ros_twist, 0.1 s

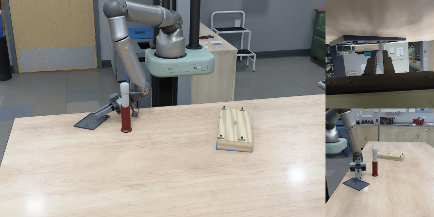R 366 -385 39, 19 -91 -38, 98 21 0, 12. Base. Camera 2040 -420 771, -90 17 -39, 19 98 0

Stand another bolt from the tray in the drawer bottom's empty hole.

twist: {linear: {x: 0.002, y: -0.022, z: -0.052}, angular: {x: 0.00, y: 0.00, z: 0.00}}
gripper: {position: 0.006}
cmd_vel: {linear: {x: 0.000, y: 0.000}, angular: {z: 0.00}}
